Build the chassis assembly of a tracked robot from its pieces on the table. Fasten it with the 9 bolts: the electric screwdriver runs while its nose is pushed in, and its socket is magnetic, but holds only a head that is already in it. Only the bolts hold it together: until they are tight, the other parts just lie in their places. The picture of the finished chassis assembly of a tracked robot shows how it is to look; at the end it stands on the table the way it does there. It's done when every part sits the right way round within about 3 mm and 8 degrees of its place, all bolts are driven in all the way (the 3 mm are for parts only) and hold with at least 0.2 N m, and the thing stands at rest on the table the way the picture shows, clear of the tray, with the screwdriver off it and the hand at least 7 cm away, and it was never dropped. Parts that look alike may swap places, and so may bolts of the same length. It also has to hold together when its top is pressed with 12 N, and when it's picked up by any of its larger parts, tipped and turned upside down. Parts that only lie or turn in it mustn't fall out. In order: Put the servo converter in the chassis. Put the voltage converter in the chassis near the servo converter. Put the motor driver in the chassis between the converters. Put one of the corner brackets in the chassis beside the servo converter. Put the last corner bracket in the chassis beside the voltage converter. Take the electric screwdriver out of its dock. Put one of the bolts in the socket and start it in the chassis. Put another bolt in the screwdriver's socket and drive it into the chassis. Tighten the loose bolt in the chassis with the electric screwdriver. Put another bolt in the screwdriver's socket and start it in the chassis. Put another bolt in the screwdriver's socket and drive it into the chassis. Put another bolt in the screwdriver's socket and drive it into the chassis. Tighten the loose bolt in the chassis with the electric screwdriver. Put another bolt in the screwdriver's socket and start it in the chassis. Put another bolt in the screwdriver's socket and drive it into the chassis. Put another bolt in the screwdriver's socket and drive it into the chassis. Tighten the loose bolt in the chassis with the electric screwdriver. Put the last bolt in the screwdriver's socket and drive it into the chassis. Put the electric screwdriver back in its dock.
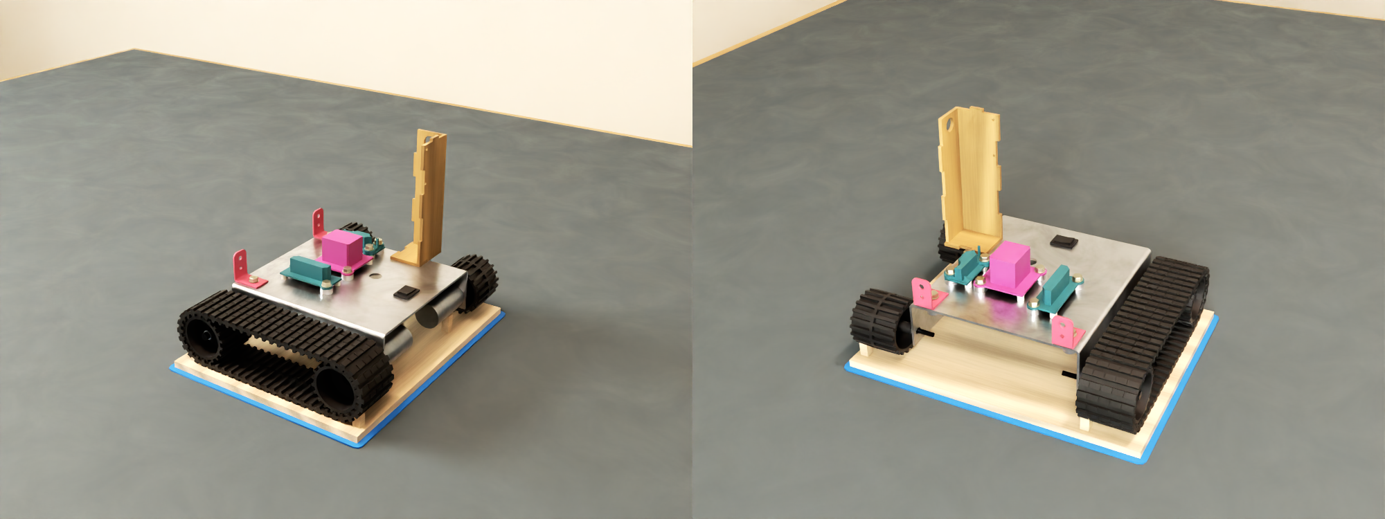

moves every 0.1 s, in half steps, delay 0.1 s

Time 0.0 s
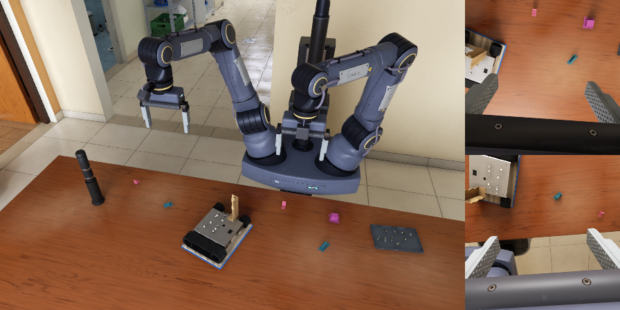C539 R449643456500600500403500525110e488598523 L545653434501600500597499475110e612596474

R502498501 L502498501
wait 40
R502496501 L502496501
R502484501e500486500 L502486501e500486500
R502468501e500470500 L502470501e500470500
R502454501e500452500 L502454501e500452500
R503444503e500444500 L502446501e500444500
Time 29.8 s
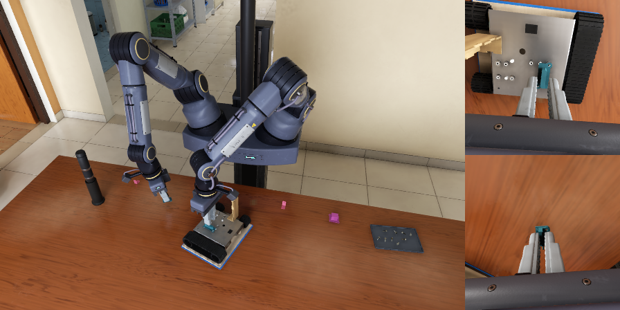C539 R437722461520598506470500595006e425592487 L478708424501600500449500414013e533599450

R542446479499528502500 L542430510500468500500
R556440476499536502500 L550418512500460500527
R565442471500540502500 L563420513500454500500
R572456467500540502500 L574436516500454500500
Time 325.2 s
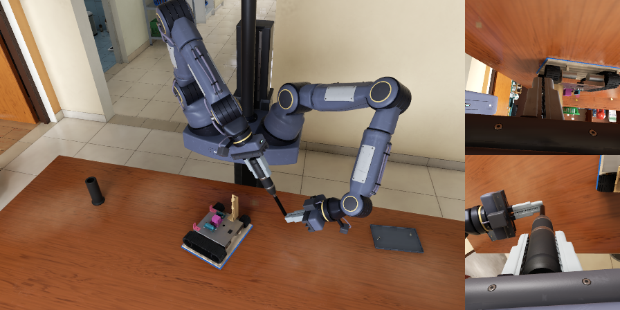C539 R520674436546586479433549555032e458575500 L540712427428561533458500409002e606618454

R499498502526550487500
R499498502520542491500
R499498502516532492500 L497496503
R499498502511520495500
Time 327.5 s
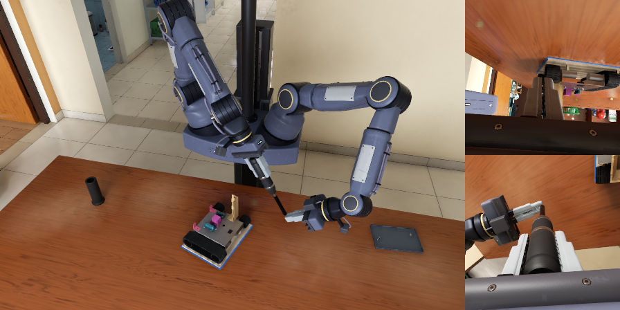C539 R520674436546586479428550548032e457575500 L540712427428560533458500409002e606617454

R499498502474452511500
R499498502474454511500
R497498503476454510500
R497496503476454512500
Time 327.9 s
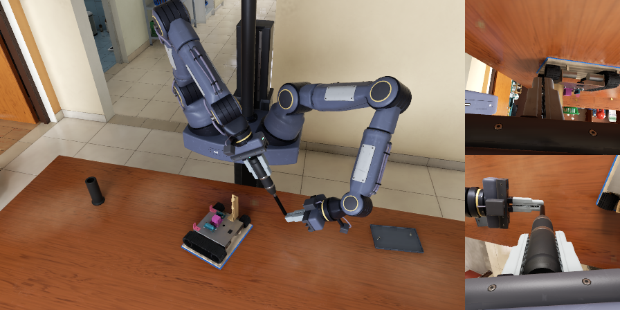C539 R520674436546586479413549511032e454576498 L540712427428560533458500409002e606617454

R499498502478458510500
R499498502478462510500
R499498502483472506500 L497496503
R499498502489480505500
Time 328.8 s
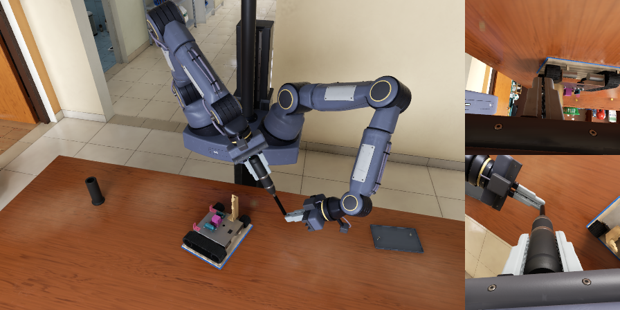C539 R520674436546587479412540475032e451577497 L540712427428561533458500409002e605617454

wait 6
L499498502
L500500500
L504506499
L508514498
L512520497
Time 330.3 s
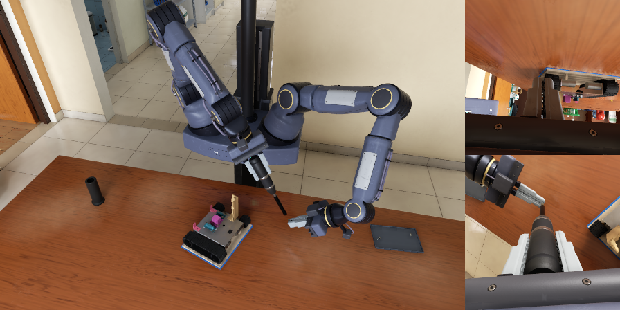C539 R520674436546587480412541475032e451578496 L543718426428560533458500409002e607623452

hold
L500502502
Le493498496
L499498502
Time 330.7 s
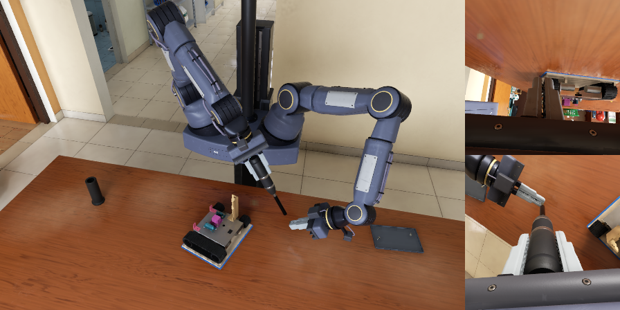C539 R520674436546587480412541475032e451578497 L544720425428560533458500409002e606624452

hold
hold
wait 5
L497498503500500502500
L493492506503500505500
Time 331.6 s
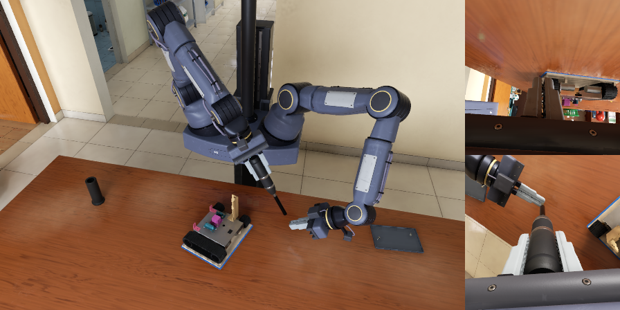C539 R520674436546587480412541475032e451578497 L544719425428560533458500409002e606623451

L490486509506500509500
L488480509
L488478509
L489478507
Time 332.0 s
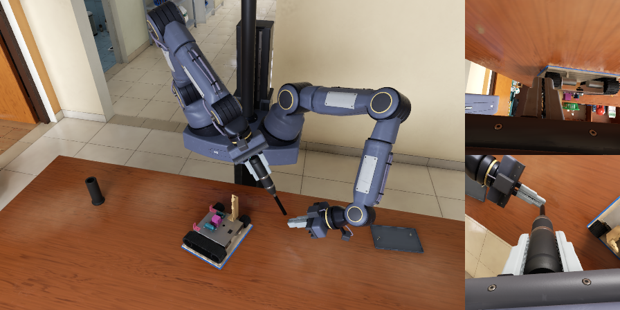C539 R520674436546587480412541475032e451578497 L542717427425556535458501409002e606623452

L491482504
L493486504500500502500
L495488503
L497492503
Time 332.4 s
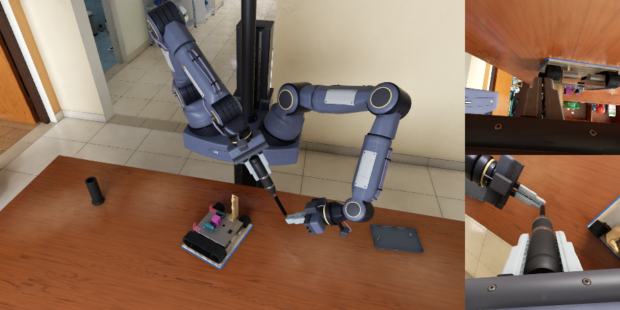C539 R520674436546587480412541475032e451578497 L540713427425556535458501409002e606621453

L497494503
L497496503
R499496502500504500500 L497496503
R499496502505512497500 L499496502
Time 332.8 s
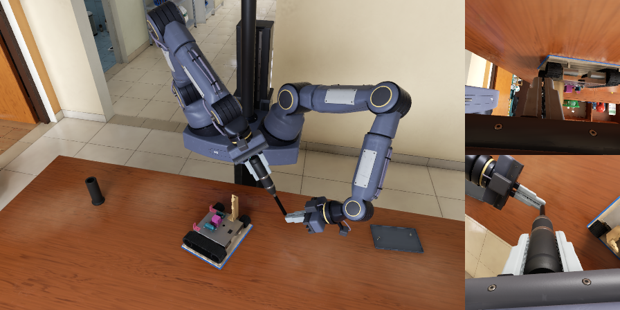C539 R520674436546587480412541475032e451578497 L540713427425555535458501409002e606621453

R499496502511522493500 L499496504
R497498503518534491500
R499498502524544490500
R501496504528550487500
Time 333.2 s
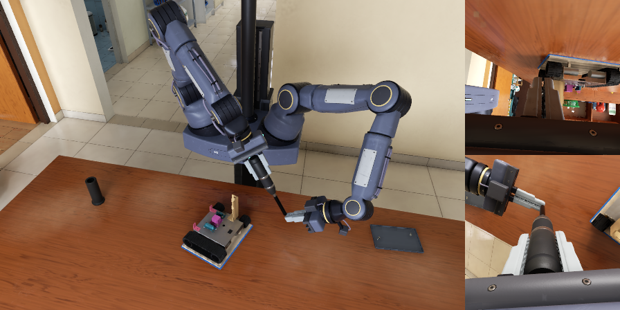C539 R520674436546587480411546497032e453577498 L540712428425555535458501409002e606620453

R499496502528552487500 L496498501
R499496502528554487500
R499496502528554487500
R499498502528554487500
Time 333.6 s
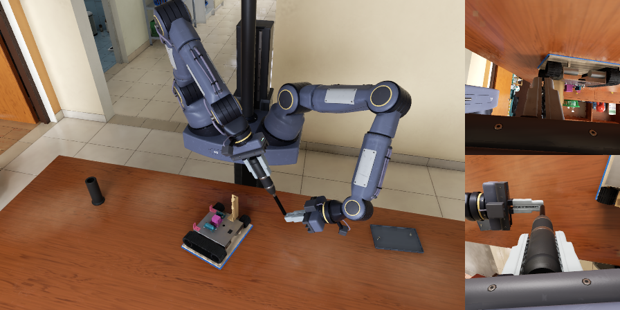C539 R520674436546587480423550539032e457576500 L539712427425555535458501409002e606620453

R499498502525552485500
R499496502526550487500 L499496502
R499494502522544488500
R500496502516532492500
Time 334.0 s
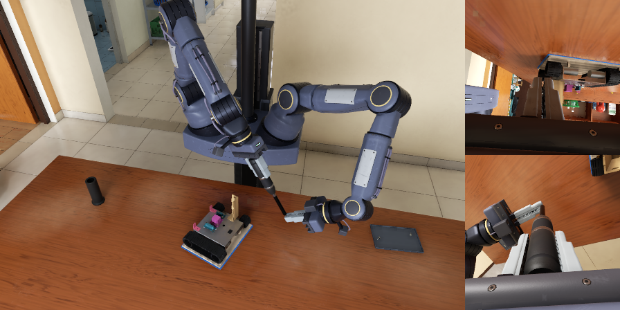C539 R520674436546587480448545573032e460575501 L539712427425555535458501409002e606620453

R498498500511522493500
R498498500505512497500
hold
hold
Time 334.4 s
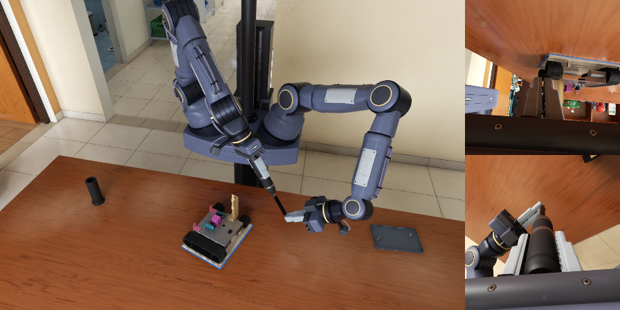C539 R520674436546586480460540582032e461575502 L539712427425556535458501409002e606620453

hold
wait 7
R499496502496496501500
R499496502492488502500 L499496502
R499498502487476505500
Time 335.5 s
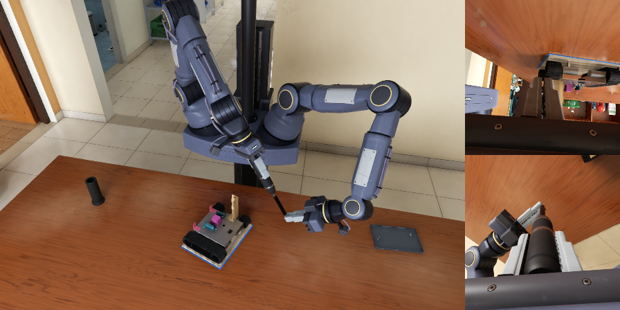C539 R520674436546587480458541581032e460575501 L539712427425555535458501409002e606620453

R499498502479464507500
R499498502476456510500
R499498502474454511500
R499498502474452511500
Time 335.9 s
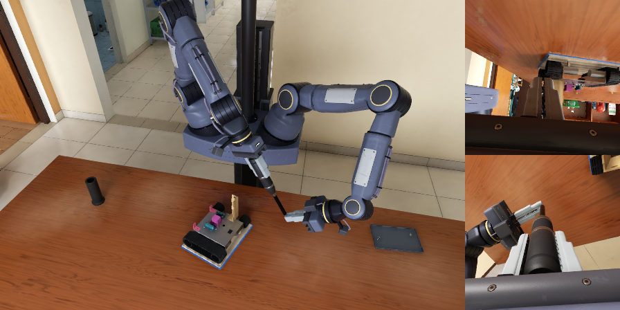C539 R520673436546586480436548561032e458575500 L539712427425556535458501409002e606620453

R499500502474452511500
R499498502474452511500
R499498502474452511500
R499496502474454511500
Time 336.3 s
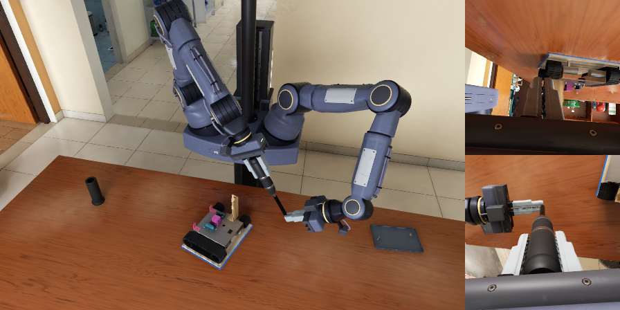C539 R520674436546586480417550525032e454576498 L539712427425555535458501409001e606620453

R499496502476454510500
R497496503478458510500
R497498503480462509500 L499498502
R497498503483470506500
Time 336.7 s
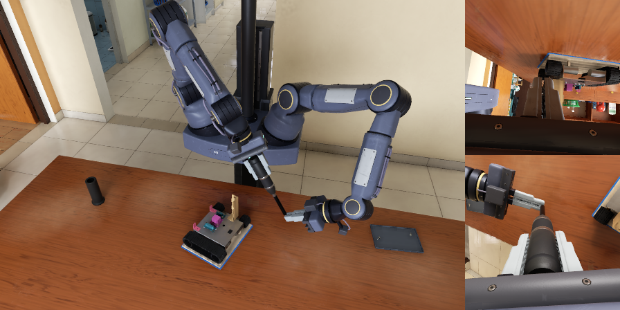C539 R520674436546587480411545490032e451577497 L539712427424555535458501409001e606620453

R499496502489480505500
R499496502494490501500
R499496502496496501500
L499498502
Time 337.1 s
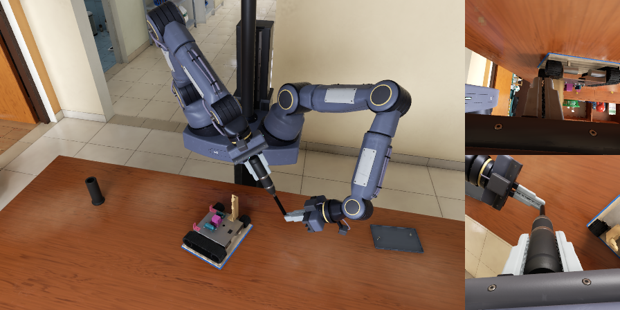C539 R520674436546587480412541475032e451578497 L539712428425555535458501409001e606620453

hold
hold
hold
hold
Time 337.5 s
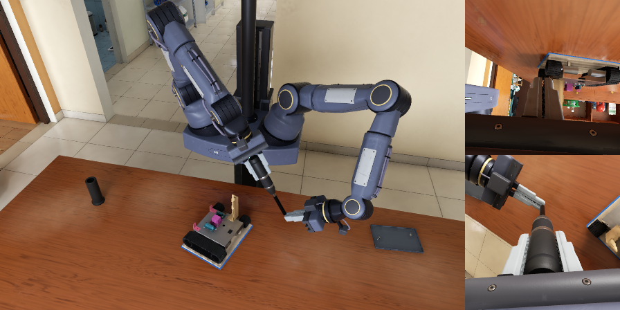C539 R520674436546587480412541475032e450578497 L539712428425555535458501409001e606620453

hold
hold
hold
hold
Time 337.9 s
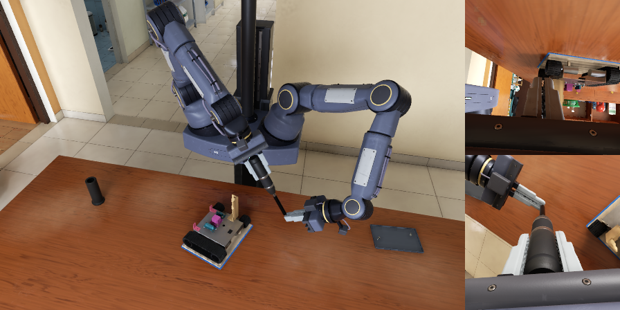C539 R520674436546587480412541475032e451578497 L539712428425555535458501409002e606620453

hold
hold
hold
L499498502500500498515
L499498502500500498508
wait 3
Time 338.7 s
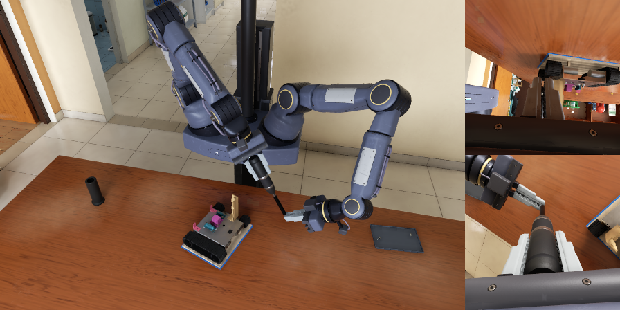C539 R520674436546587480412540475032e451578497 L539712428425556535458501409017e606619453

hold
hold
R495488505 L502496501
R489480507 L508492498
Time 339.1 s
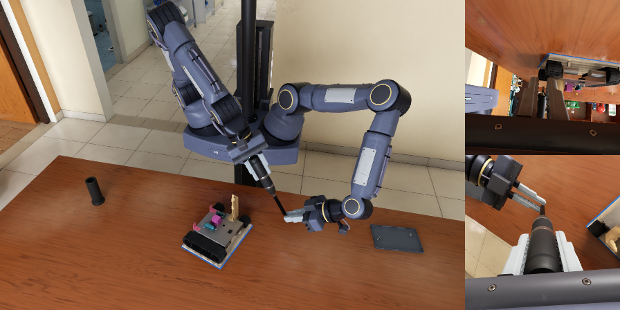C539 R519673436546587480412540475032e450577497 L539711428425556535458501409009e606619453

R487472507 L514490497
R487468505502504500500 L518492498499498496500
R488456503509510502500 L528498497501494489500
R488442503513518503500 L545506497503490481500
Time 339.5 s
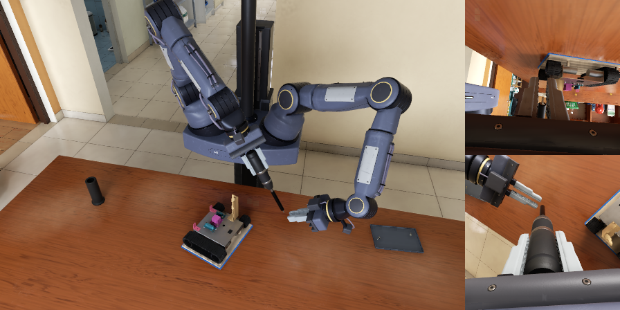C539 R517667437544587481411540479032e449575501 L543710427426558534460503408009e606617455

R482428500518528506500 L567512496505486470500
R471422499523538509500 L585516495505482464503
R456432499523542509500 L594516495504480460500
R440446500523546511500 L599518494504476458500
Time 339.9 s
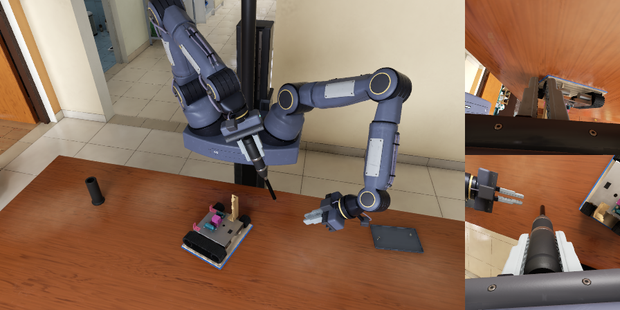C539 R512653437535592485407536507032e451572508 L560714425438573528473514405009e605610458

R424466502523546511500 L599518494504474458500
R419482504521546511500 L597520494502474458500
R414490503520548514500 L601520493500474457500
R419496506518548514500 L600518496496472460500
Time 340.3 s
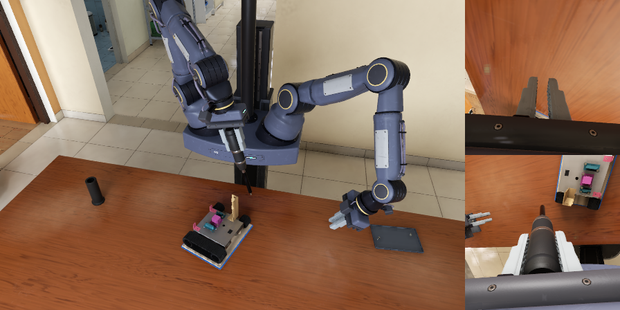C539 R496648437522597490413524543032e450571511 L581718423458589520497520402012e603604461

R429512503516548515500 L601516493494470460500
R443530502514548515500e522502488 L597516494495470462500
R460554498514546515500 L597518492493470463500
R476570496512544516500 L596518495491470463500
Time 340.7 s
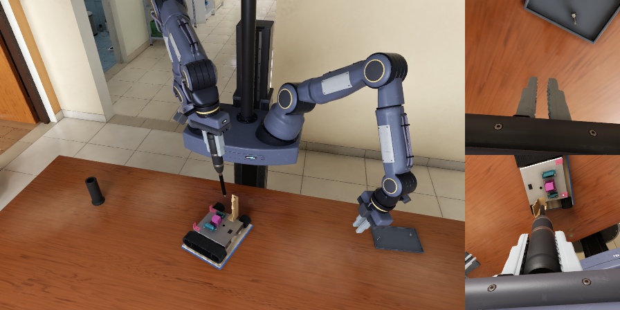C539 R483654437509599496432509572032e454571510 L602722422481598509523513404012e601602462

R487570497510538514500 L583514496490474468500
R491560498505530511500 L567512498490478476500
R494550501501518506500 L543514500494486483500
R497544503500508502500 L525516500496492491500
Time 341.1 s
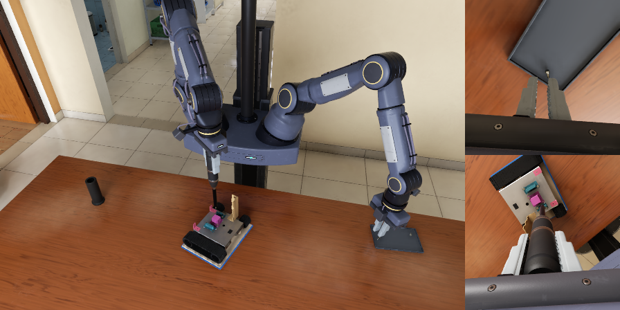C539 R482668436501600500448501586032e460574503 L617725421498600501540502408012e600602460

R499534502 L510516500
R499522502 L503514503500498498500
R499510504 L499508502
hold
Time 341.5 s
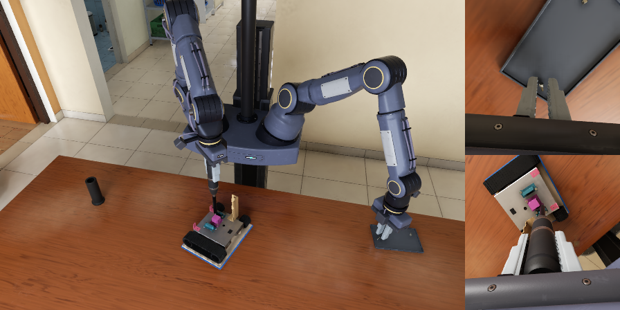C539 R482674436501600500449500586032e461575501 L618728421500600501541501409012e600604459

hold
L499498502
hold
hold
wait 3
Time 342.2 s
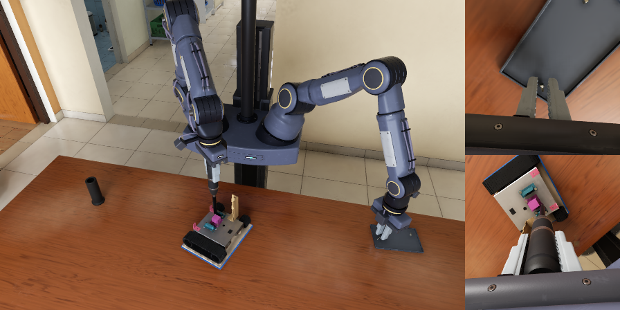C539 R482674436501600500449500586032e461575501 L618728421500600501541501409012e600604459

hold
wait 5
R498498500 L499502502
L499506502
R498500500 L499510502
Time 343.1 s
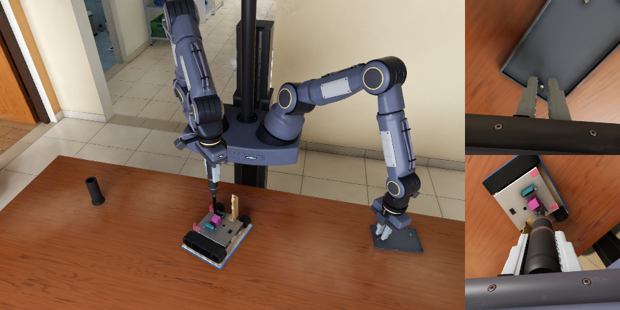C539 R482674436501600500449500586032e461575500 L618729421500600500541500409012e600604458

L499508502
R499500502 L499506502
R499500502
L499500502
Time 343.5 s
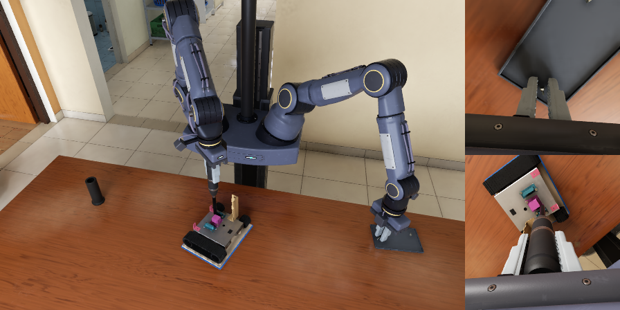C539 R482675435501600500449500586032e461575500 L618731421500600501541501409012e600606458

R499500502 L498500500500500500488
R499502502
R500504502
hold
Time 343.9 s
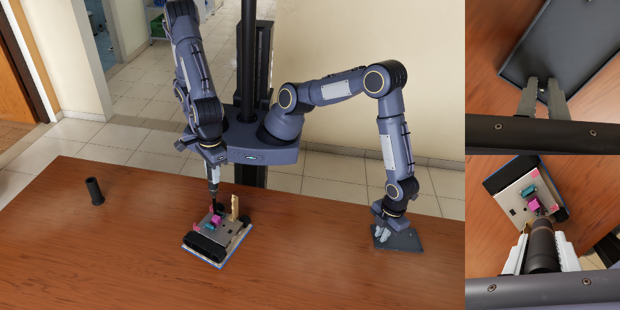C539 R481675435501600500449500586032e462576500 L618731420500600501541501409012e600606457

R499498502
hold
hold
hold
hold
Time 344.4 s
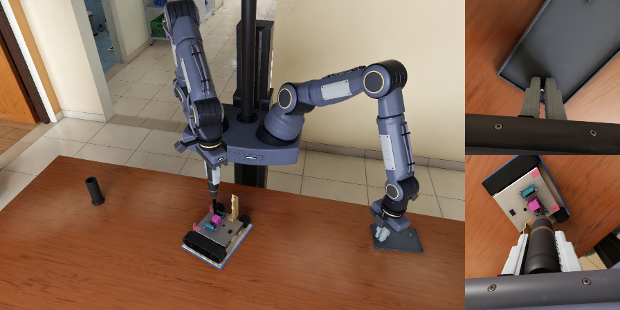C539 R482676435501600500449500586032e462576500 L618731420500600501541501409006e600606457

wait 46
R499498502
R499500502
hold
R499500502
R499500502
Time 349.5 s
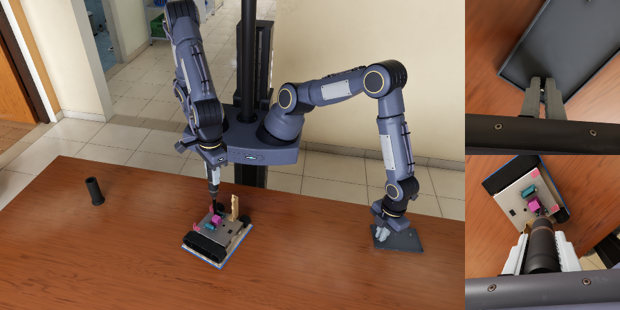C539 R482676435501600500449500586032e462576499 L618731420500600501541501409006e600606457

R499500502
hold
R499498504
hold
R500498502
